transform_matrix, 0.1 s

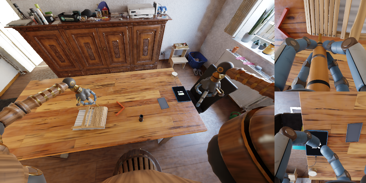R 517 -631 319, 0 -1 -100, 70 71 0, 9, tips 0 -15 163, 146 0 158, 0 14 163, -146 0 158. L 662 345 194, -1 -25 -97, -63 75 -19, 23, tips 0 21 179, 23 0 179, 0 -22 179, -20 0 178. Base. Camera 110 -11 991, 61 -9 -79, -14 -99 0
right matrix: -0.711 0.703 0.004 0.517 0.703 0.711 -0.009 -0.631 -0.009 -0.003 -1.000 0.319; gripper: 0.009; thumb: 0.000 -0.015 0.163; index: 0.146 0.000 0.158; middle: 0.000 0.014 0.163; ring: -0.146 0.000 0.158
left matrix: -0.773 -0.635 -0.007 0.662 -0.613 0.749 -0.253 0.345 0.166 -0.191 -0.967 0.194; gripper: 0.023; thumb: 0.000 0.021 0.179; index: 0.023 0.000 0.179; middle: 0.000 -0.022 0.179; ring: -0.020 0.000 0.178
base: 0.000 0.000 0.000

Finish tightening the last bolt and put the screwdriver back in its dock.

right matrix: -0.711 0.703 0.005 0.518 0.703 0.711 -0.008 -0.631 -0.009 -0.002 -1.000 0.318; gripper: 0.010; index: 0.145 0.000 0.158; middle: 0.000 0.015 0.163
left matrix: -0.776 -0.630 -0.026 0.662 -0.627 0.776 -0.067 0.349 0.063 -0.036 -0.997 0.194; gripper: 0.008; thumb: 0.000 -0.001 0.165; index: -0.009 0.000 0.158; middle: 0.001 0.010 0.159; ring: 0.009 0.000 0.159
